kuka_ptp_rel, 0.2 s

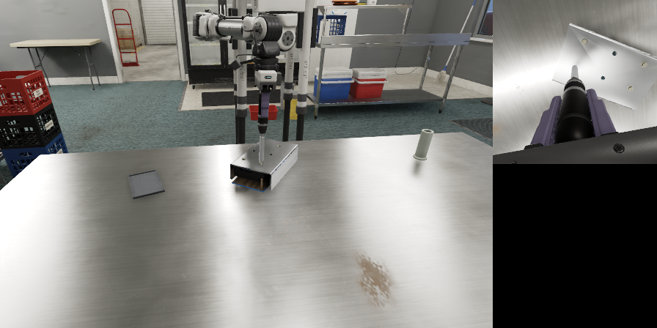R joints 66 98 -88 99 95 -89 -56, 752 -156 240, 7 -3 -100, -100 3 -7, 31. Torso joints 678. Base. Camera 1594 -305 520, -88 10 -47, 12 99 -1

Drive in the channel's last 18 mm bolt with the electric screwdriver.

PTP_REL {A1 -0.83, A2 -0.10, A3 0.01, A4 -2.05, A5 0.96, A6 -0.99, A7 -1.25}
GRIP(1.1)
